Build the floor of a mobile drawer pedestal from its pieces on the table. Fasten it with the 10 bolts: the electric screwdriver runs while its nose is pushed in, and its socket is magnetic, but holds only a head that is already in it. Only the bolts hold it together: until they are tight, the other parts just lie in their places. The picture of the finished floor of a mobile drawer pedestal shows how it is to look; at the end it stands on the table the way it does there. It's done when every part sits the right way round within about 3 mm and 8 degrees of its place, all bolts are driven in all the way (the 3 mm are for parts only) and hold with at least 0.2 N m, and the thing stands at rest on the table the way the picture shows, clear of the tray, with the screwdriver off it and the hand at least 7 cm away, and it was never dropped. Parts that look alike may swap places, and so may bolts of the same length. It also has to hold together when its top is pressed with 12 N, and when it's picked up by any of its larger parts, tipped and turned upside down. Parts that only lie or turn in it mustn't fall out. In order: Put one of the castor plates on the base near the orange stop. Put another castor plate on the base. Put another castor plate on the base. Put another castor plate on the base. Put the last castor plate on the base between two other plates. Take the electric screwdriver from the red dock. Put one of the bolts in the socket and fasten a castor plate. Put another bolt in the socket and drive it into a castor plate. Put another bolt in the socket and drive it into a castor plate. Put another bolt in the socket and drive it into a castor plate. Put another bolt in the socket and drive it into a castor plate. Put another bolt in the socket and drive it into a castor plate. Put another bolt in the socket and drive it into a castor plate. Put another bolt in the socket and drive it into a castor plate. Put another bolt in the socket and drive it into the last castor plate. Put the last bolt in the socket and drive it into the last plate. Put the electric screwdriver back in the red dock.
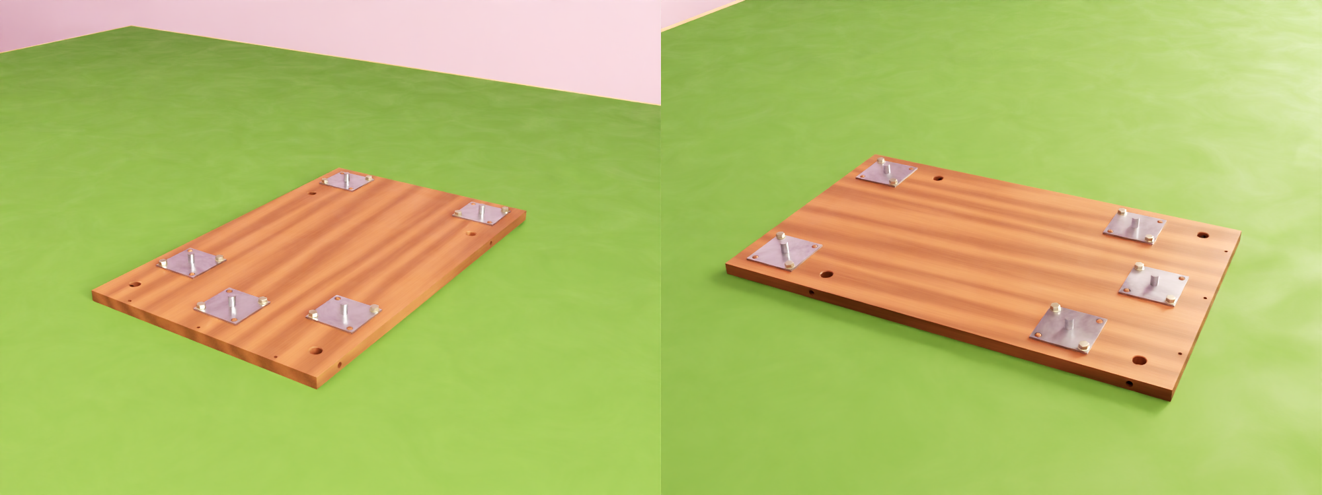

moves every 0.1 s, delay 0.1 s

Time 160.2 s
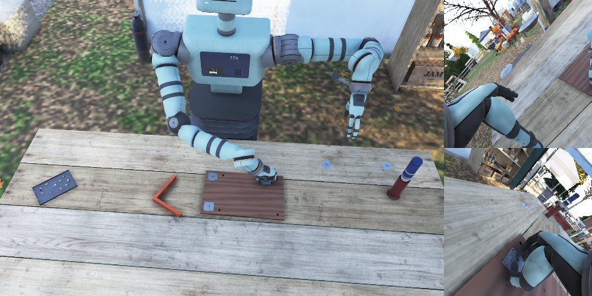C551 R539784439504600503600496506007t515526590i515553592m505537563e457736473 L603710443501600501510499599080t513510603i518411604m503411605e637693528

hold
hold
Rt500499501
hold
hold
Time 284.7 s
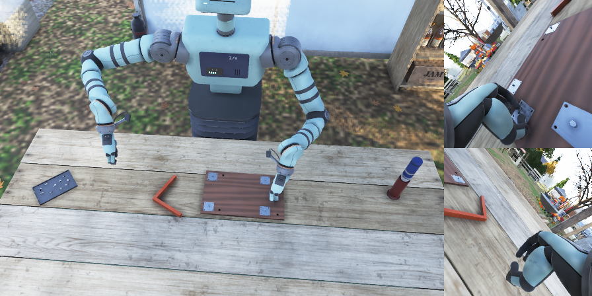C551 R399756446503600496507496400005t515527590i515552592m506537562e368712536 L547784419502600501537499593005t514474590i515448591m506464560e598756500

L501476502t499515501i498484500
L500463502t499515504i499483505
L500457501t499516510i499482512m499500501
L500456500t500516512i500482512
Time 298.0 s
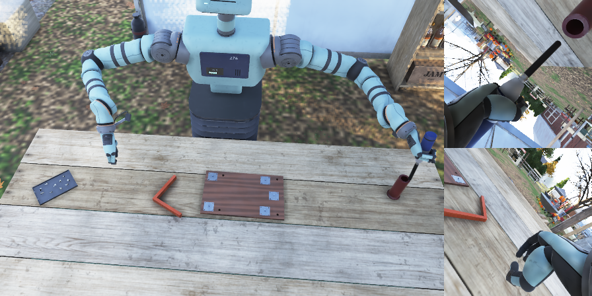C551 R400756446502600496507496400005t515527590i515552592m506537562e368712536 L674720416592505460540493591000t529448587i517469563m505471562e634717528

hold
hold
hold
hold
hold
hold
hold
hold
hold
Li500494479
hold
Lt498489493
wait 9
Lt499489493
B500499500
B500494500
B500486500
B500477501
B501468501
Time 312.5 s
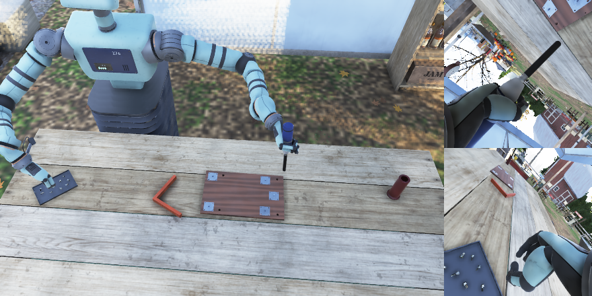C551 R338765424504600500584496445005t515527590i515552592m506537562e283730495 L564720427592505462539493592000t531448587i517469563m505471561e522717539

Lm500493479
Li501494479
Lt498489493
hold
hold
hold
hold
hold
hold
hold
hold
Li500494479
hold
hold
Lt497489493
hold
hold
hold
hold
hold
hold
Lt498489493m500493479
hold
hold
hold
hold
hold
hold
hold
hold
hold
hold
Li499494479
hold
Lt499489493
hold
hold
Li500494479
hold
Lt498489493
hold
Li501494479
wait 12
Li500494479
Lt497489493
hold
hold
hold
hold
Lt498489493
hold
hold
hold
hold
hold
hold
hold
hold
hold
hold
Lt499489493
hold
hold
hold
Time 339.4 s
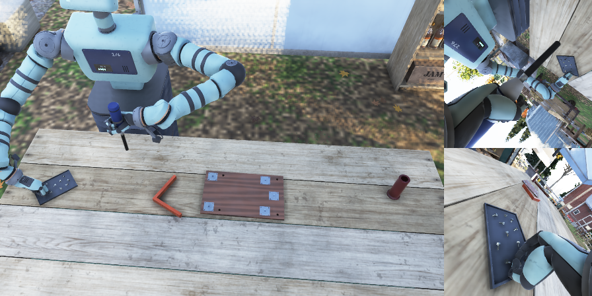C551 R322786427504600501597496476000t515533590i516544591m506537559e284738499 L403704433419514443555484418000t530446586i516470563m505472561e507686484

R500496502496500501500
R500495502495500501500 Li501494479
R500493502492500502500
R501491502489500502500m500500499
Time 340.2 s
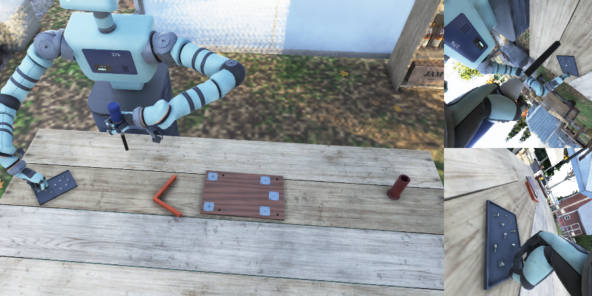C551 R322781427498597475597496477000t514533590i516544591m506537556e280740508 L403704433419514443555484418000t530446586i517470563m505472561e507686484

R511487504488498503500
R514486504489498502500
R519486505491497501500
R524486506493495501500
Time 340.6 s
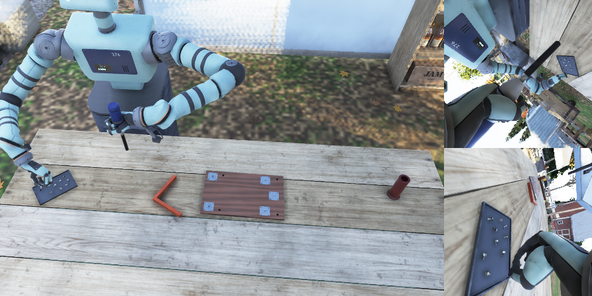C551 R327776428495590457598496480000t514533590i516544591m506537556e278742513 L403704433419514443555484418000t530447587i517470563m505472561e507686484

R529487505493495501500e512506497
R534489506492494501500
R537491508491494501500
R538493509489495501500 Lt499490493
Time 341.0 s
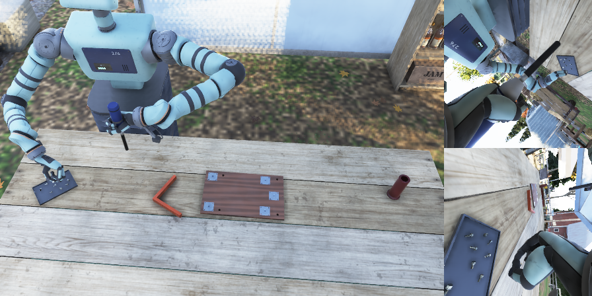C551 R341771429497585447599496489000t514533590i516544591m506537556e282745512 L403704433419514443555484418000t530447587i517470563m505472561e507685484

R539494509487495501500
R540496509486496501500e526522505
R539497510485497501500
R538496510485498501500
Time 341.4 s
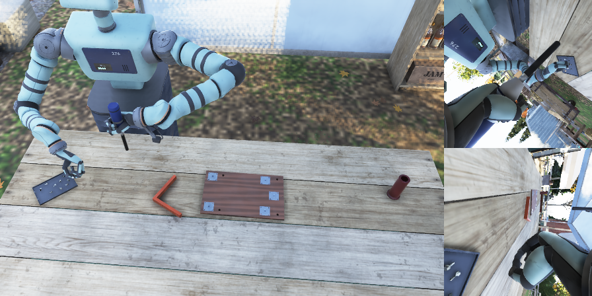C551 R359769432499572431600497496000t514533589i516544591m506537556e292753513 L403704433419514443555484418000t531447586i517470563m505472561e507686484

R537496510485499500500 Lm500491484
R537496510485499500500i500499500
R535496508486500501500
R486499498505500500500
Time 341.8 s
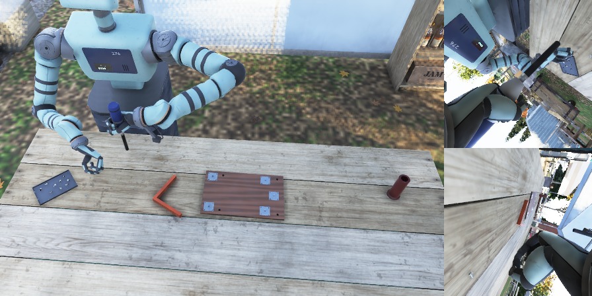C551 R377767434499553415600498498000t514534589i516543591m506537556e308763519 L403704433419514443555484418000t531447586i517470563m505472561e507686484

hold
Rt500502500
Lt497490494
Ri500498500
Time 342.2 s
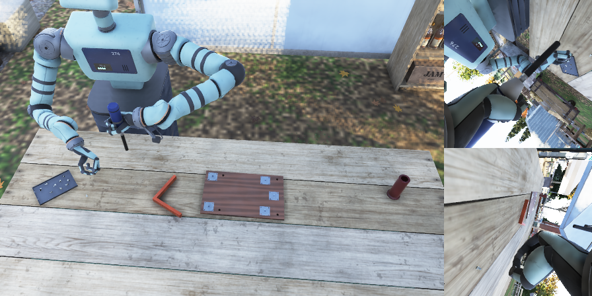C551 R370768433500561421600497498000t514534590i516543591m506537556e302760516 L403704432419514443555484418000t531447586i517470563m505472561e507686484

hold
R499499501t501502499i501498499
Ri501497498
hold
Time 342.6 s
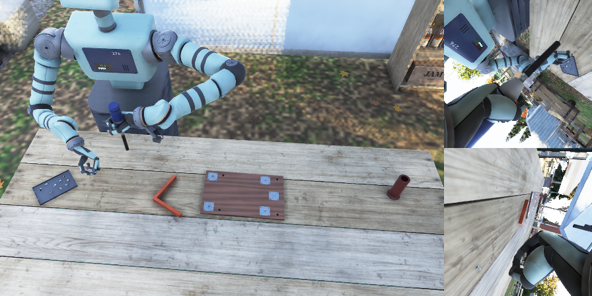C551 R370768433500561421600497498000t515534590i517543591m506537556e302760516 L403704433419514443555484418000t530447587i517470563m505472561e507686484

hold
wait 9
R501498501499500500500
R504498501498500500500
R509498501496500500500 Lt498490493
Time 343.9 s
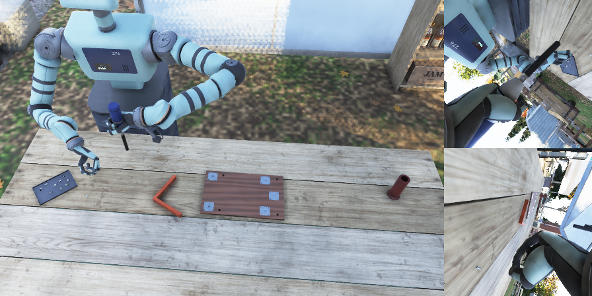C551 R370768433500561420600498498000t515534590i517543591m506537556e302760517 L403704433419514443555484418000t530447587i517470563m505472561e507686484

R514498502494500500500
R520498504492500500500
R525497505490500500500
R530496506489500500500
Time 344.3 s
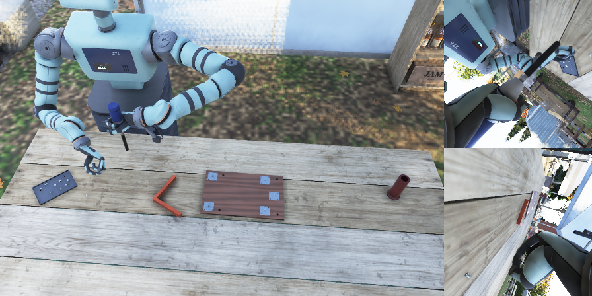C551 R378768434500552415600498498000t515534590i517543591m506537556e310764519 L403704433419514443555484418000t531446586i517470563m505472561e507686484

R534495507487501500500
R536494508486500500500e528508507
R537493509487500500500
R535493508488500500500
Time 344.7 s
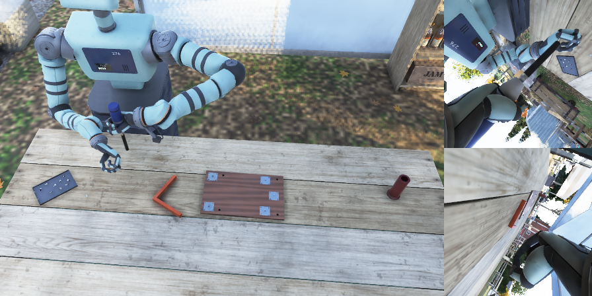C551 R391766435499537407600498498000t515534590i517543591m506537556e320767522 L403704433419514443555484418000t531446586i517470563m505472561e507686484

R531493507490500501500
R527492506493500500500
R521492505495499500500
R516493505496499500500
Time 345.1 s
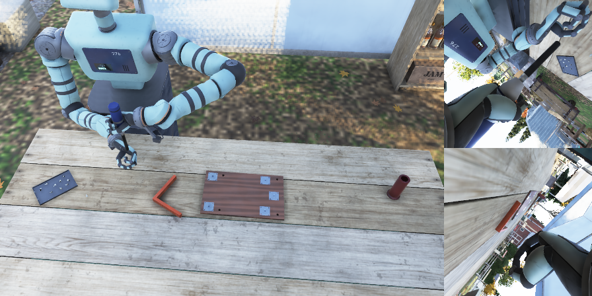C551 R406763437498523403600498498000t515534590i517543591m506537556e333769526 L403704433419514443555484418000t531446586i517470563m505472561e507686484

R511493504
R506493503
R502495502
R500496501
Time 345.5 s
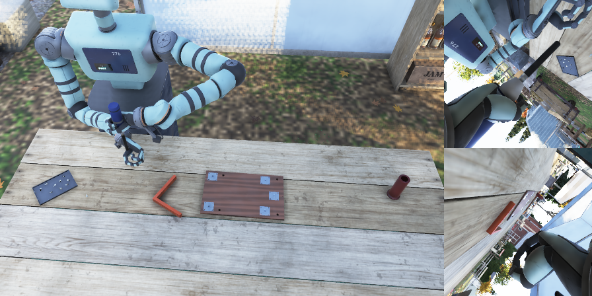C551 R412760438499519402600498499000t515534590i517543591m506537556e338768526 L403704433419514443555484418000t531446586i517470563m505472561e507686484

hold
Li500494479
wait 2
Ri500498499
Rt500502499
Rm500500501
hold
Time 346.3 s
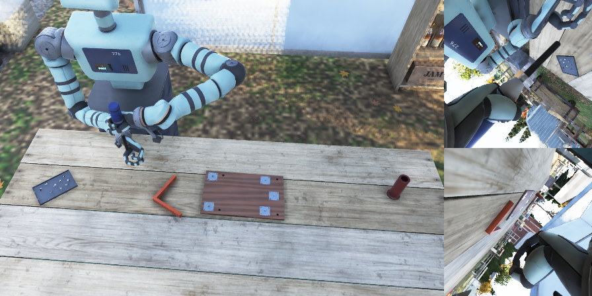C551 R412760438499519402600498499000t515534590i516543592m506537557e338768526 L403704433419514443555484418000t530446586i516470563m504472561e507686484

Li501494479
Rt500502500m500500501
hold
Ri500499499
Ri500498499
Rm500500501
hold
hold
hold
hold
hold
Lm501491485
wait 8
Lm500491484
L498502502
L498510503500500499500
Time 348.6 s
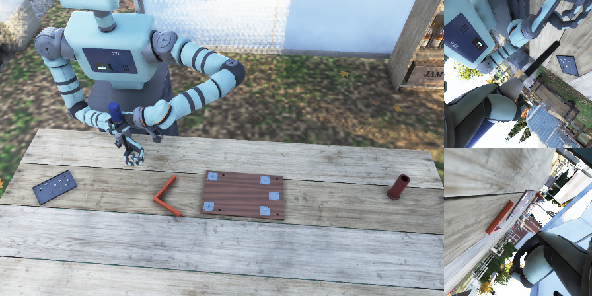C551 R412760438499519402600498499000t514534591i516542591m506537558e338768526 L403704433419514443555484418000t531446586i517470563m505472561e507686484

L498519503
L499527502500500498500
L499528501
L499524502
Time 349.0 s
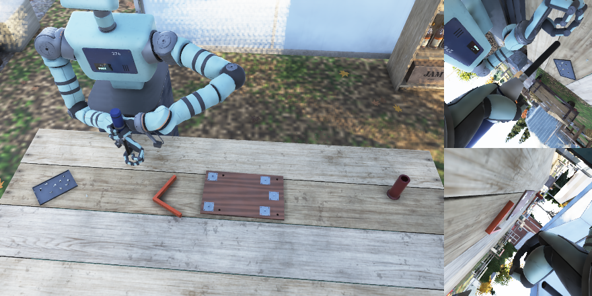C551 R412760438499519402600498499000t514534591i516542591m506537558e338768526 L403713433419515443555483418000t531446586i517470563m505472561e507690483

L500515502
L500507501
L499502501
hold
